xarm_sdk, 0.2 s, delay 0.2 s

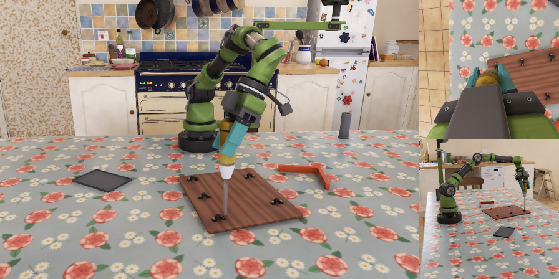R 570 14 192, 15 -44 -88, -97 -22 -6, 41. Camera 1259 -83 433, -95 9 -31, 9 100 1
arm.set_servo_cartesian([570.2, 14.1, 191.6, -176.1, -27.8, -79.2])
arm.set_gripper_position(370)

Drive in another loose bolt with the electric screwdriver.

arm.set_servo_cartesian([549.6, 20.0, 187.5, -172.6, -31.1, -80.8])
arm.set_gripper_position(12)
